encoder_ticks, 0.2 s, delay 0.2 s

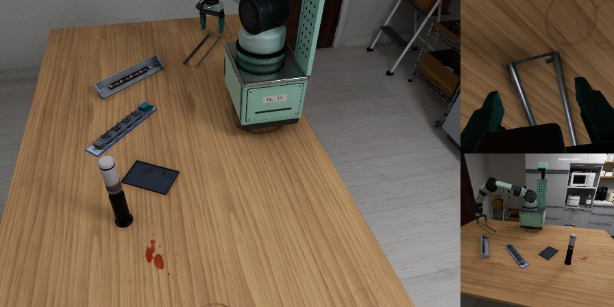R joints 68 69 -29 74 39 46 18, 54 -613 52, 0 0 -100, -80 60 0, 81. Camera 345 1025 859, -17 -70 -70, -98 22 2
2824,2837,1716,2894,2493,2575,2254,81

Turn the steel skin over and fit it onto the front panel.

2832,2849,1733,2894,2486,2555,2208,81
